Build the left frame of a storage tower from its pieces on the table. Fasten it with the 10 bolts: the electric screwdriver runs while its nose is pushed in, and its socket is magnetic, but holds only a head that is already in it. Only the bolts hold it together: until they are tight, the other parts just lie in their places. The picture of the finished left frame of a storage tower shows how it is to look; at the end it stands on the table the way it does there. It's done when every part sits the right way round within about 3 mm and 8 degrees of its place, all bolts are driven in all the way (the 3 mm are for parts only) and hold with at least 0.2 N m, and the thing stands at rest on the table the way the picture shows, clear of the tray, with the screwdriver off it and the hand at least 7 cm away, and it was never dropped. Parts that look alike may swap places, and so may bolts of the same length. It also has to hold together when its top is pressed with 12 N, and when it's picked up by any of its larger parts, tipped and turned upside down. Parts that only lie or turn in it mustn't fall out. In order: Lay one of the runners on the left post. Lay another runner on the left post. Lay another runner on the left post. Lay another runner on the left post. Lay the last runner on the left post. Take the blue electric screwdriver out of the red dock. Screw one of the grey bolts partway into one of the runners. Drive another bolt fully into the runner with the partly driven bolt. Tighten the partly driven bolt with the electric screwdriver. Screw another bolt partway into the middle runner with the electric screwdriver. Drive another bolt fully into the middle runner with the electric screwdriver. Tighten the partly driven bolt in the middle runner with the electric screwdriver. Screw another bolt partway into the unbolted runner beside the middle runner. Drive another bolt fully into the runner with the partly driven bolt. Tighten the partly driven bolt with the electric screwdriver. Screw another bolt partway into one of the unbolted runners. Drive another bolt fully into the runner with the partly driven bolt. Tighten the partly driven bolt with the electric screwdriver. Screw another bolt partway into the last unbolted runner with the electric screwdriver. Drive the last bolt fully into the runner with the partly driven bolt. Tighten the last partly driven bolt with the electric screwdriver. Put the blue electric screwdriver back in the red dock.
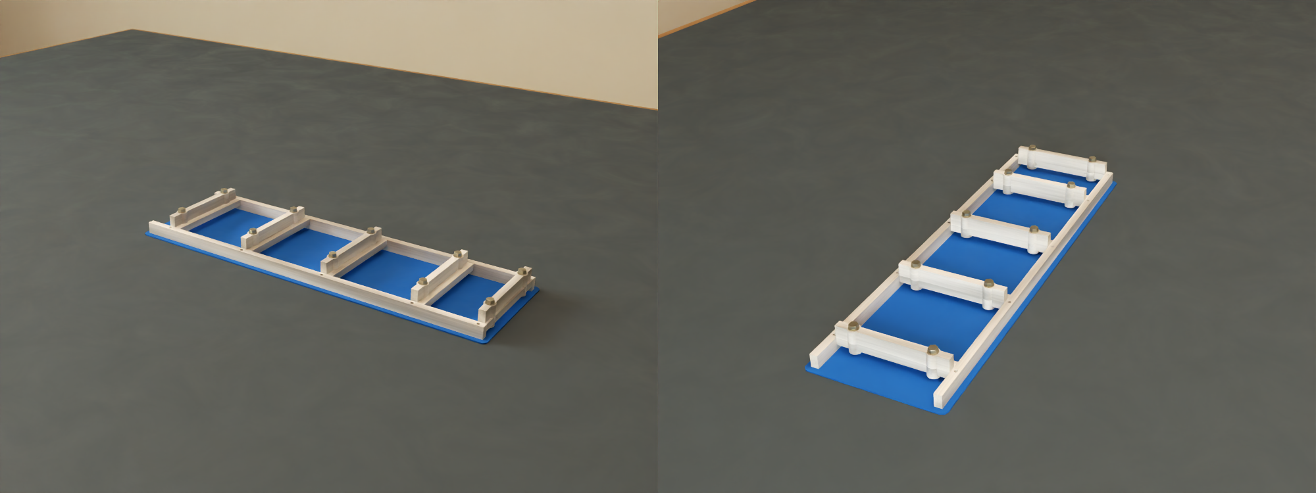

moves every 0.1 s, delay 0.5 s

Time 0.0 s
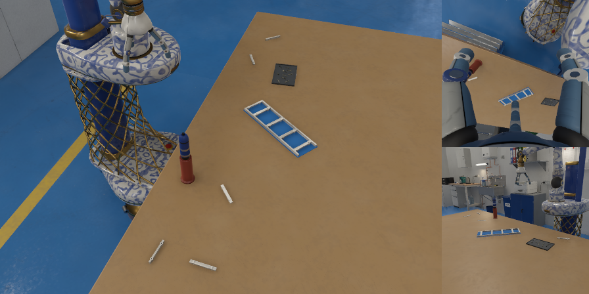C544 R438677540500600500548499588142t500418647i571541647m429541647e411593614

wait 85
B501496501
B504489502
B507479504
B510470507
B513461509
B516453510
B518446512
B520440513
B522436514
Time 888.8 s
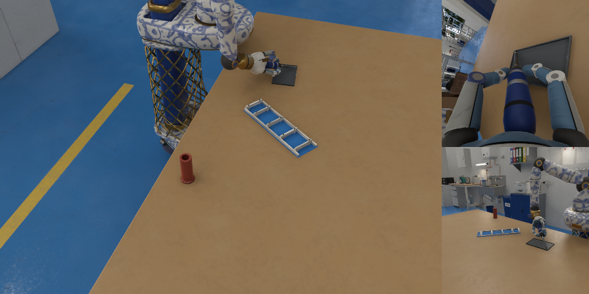C544 R559747626578542547471590467020t500483645i521510646m490509645e501640603

R501498500514508510500t502529482
R501498500514508510500t502529482
R501499500514508510500t502529482i464479472
R501499500514508510500t502529482
R501499500514508509500t502529482i464479471
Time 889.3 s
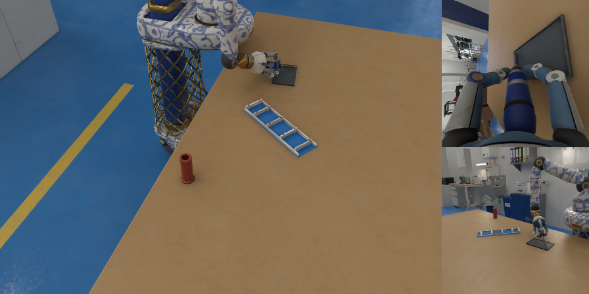C544 R559746626578542546454589497020t500483645i521510646m490509645e504639604

R501498500514509509500t502529481
R501498501514509510500t502529481
R501499501514508510500t502529481
R501499500511506508500t502529482
R501499500506503504500t502529482i464479472
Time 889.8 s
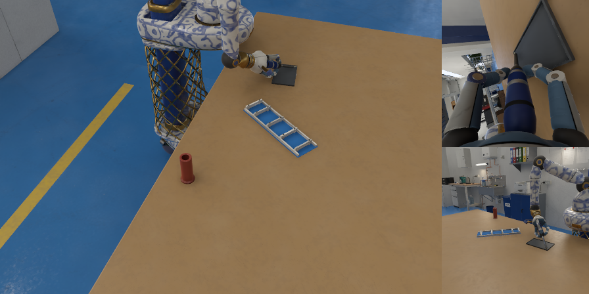C544 R560746626577543547442578525020t500483645i521510646m490509645e507638605

Rt502529482
R500498501t502529482
Rt502529482
Rt502529482
Rt502529482
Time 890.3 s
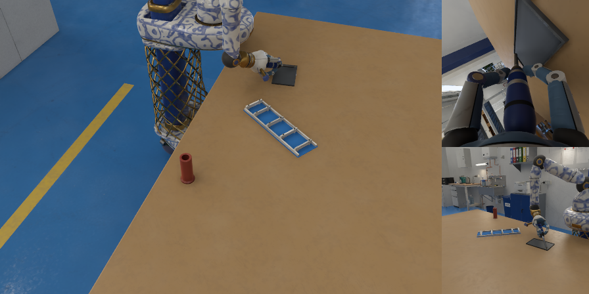C544 R560745626578543547437557553020t500483645i521510646m490509645e509638606

Rt502529482
Rt502529482
Rt502529482e506500501
Rt502529482
R500499499t502529482
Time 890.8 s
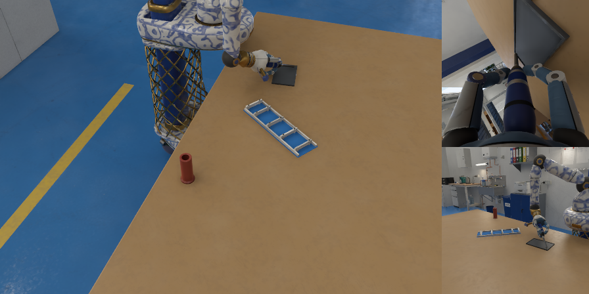C544 R560745626578543547437555554020t500483645i521510646m490509645e510637606

R498499498t502529482
R497498497t502529482
R496497495t502529482
R495496493t502529482
R496492493498500501500t502529482
R498487493495499503500t502529482
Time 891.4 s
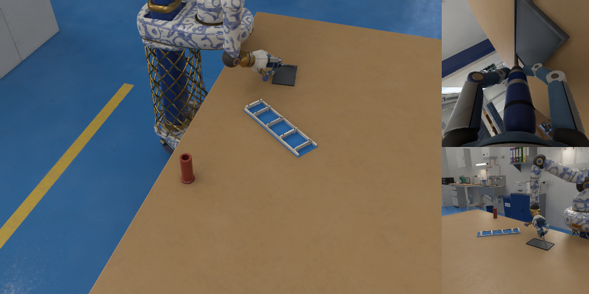C544 R560745626578543547437555554020t500483645i521510646m490509645e511637606

R501483496491497507500t502529482
R506479500487496511500t502529482
R511476506483495513500t502529482
R514475509480494515500t502529482
R515476510480492517500t502529482
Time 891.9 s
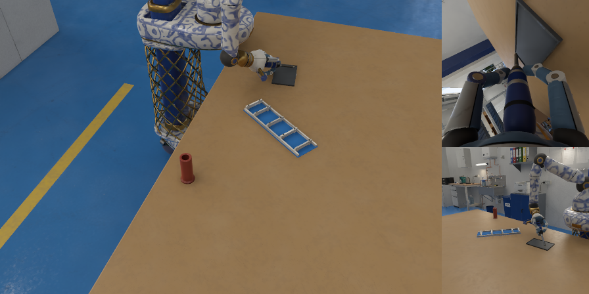C544 R558742623577544546436556553020t500483645i521510646m490509645e510635607

R516477511480491518500t502529482
R518479512481491519500t502529482
R519482514482491519500t502529482
R521484514482490519500t502529482
R521486514483489519500t502529482
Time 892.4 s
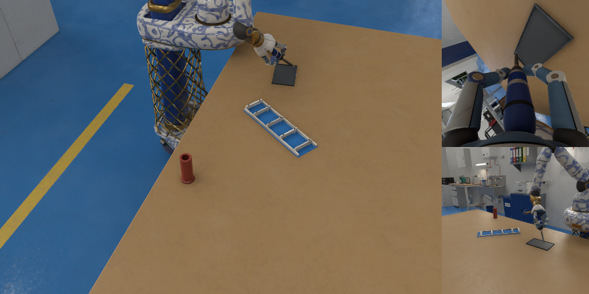C544 R562732624560571536420551532020t500483645i521510646m490509645e516614627

R521488513484490519500t502529482
R519492512486491517500t502529482
R515496509489493514500t502529482
R510498506493495510500t502529482
R505499503t502529482
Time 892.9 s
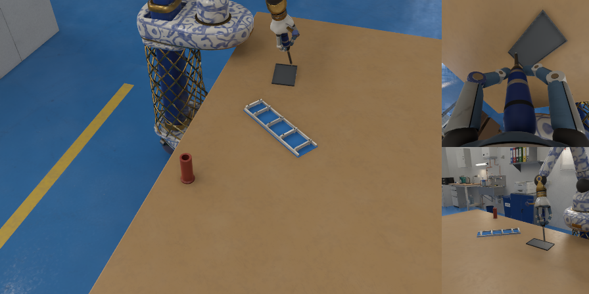C544 R570724630530594519405529507020t500483645i521510646m490509645e521600656

R502499501499499502500t502529482
Rt502529482i464478471
Rt502529482
Rt502529482
Rt502529482
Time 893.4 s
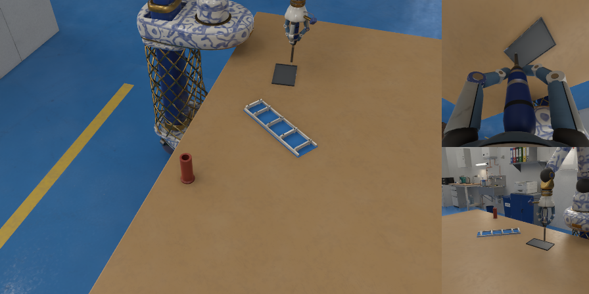C544 R578721635502600501401502489020t500483645i521510646m490509645e530600669

Rt502529482
Rt502529482
Rt502529482
Rt502529482
Rt502529482
Rt502529482
Rt502529482
Rt502529482
Rt502529482
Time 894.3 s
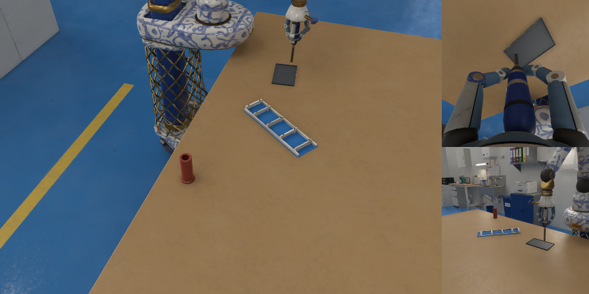C544 R579721635500600500401500489020t500483645i521510646m490509645e531601669

Rt502529482
Rt502529482
Rt502529482
Rt502529482
Rt502529482
Rt502529482
Rt502529482
Rt502529482
Rt502529482
Rt502529482
Rt502529482
Rt502529482
Rt502529482
Rt502529482
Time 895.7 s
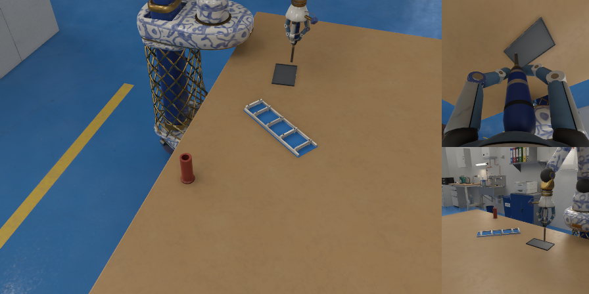C544 R579721635500600500401500489020t500483645i521510646m490509645e531601669

Rt502529482
Rt502529482
Rt502529482 B500495500
Rt502529482 B500486500
Rt502529482 B499476500
Rt502529482 B499466500
Rt502529482 B499458500
Rt502529482 B499451500
R500499499t502529482 B498447500
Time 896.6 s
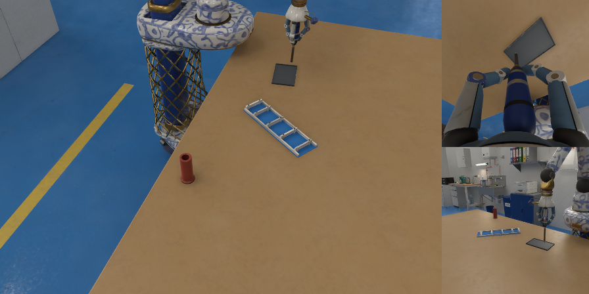C544 R578721635500600500401500489020t500483645i521510646m490509645e531601669

Rt502529482 B498444500
Rt502529482 B498445500
Rt502529482 B498448500
Rt502529482 B499453500
Rt502529482 B499459500
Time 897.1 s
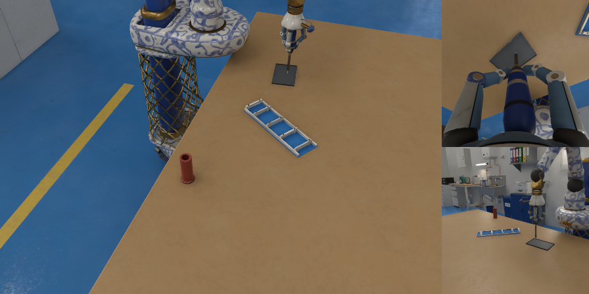C544 R572721618500600500401500489020t500483645i521510646m490509645e524601651

Rt502529482 B499468500
Rt502529482 B499478500
Rt502529482
Rt502529482
Rt502529482
